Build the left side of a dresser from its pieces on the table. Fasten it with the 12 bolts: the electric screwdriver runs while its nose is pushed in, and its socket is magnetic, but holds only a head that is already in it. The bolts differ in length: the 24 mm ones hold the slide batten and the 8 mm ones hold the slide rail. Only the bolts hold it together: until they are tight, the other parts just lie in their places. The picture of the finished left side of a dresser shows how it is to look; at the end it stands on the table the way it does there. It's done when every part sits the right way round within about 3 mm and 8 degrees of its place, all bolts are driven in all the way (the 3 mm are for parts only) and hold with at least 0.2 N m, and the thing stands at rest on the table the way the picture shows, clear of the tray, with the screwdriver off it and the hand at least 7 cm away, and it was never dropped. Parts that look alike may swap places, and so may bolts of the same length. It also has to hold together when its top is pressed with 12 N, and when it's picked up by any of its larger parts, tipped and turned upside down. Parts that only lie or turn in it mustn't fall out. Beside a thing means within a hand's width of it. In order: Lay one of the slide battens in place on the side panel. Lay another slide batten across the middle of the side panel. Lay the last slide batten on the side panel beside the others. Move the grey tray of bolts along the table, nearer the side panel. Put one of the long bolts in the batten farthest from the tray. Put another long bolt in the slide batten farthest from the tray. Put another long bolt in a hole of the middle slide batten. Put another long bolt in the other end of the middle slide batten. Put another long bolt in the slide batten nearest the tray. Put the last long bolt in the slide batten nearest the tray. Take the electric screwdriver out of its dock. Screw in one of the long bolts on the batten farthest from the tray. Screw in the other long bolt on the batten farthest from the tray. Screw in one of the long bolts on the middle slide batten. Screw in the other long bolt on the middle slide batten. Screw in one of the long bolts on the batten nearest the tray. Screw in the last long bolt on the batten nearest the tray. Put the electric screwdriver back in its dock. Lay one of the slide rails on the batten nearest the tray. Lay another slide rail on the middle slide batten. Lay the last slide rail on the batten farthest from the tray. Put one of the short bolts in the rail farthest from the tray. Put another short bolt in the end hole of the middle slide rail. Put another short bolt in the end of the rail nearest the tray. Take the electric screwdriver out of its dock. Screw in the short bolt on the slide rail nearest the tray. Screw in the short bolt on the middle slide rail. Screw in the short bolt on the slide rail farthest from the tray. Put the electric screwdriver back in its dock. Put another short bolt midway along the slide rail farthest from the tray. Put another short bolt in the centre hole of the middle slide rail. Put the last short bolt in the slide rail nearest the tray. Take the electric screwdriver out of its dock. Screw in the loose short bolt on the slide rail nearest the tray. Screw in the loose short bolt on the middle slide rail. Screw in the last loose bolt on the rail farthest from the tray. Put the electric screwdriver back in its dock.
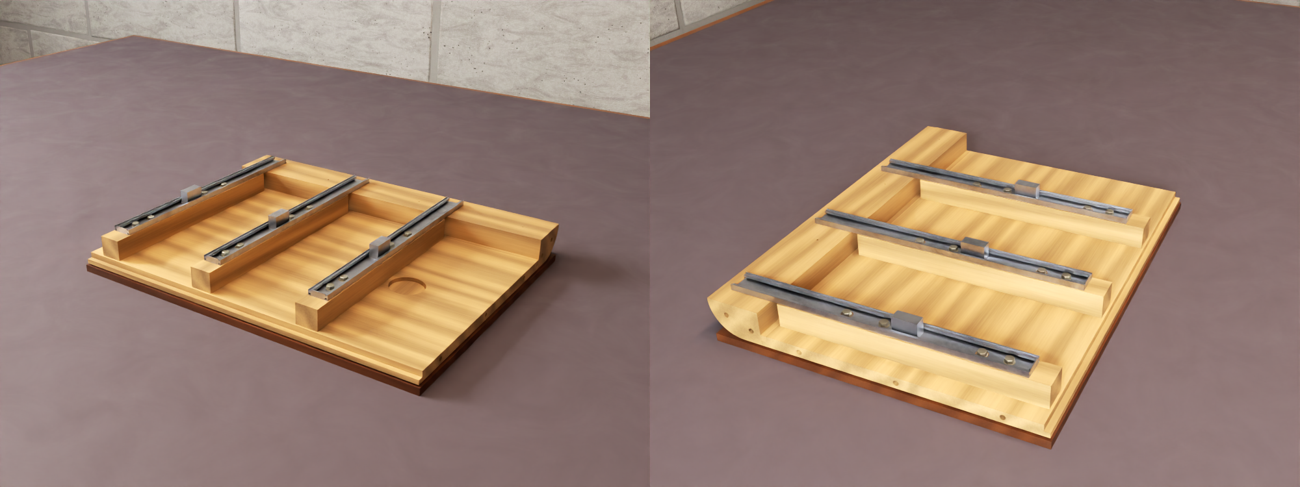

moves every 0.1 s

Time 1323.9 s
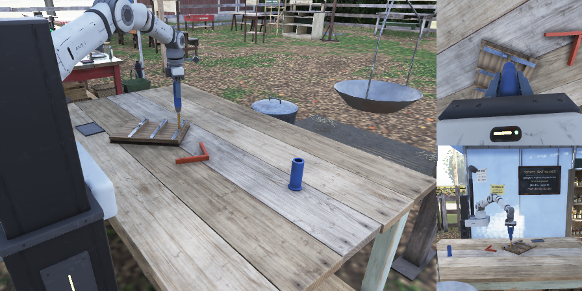C525 R457595579500600501529501404032e426509495

hold
hold
hold
hold
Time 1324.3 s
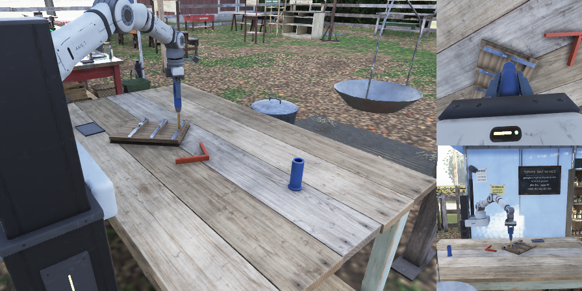C525 R457595579500600501529501404032e426509495

hold
hold
hold
hold
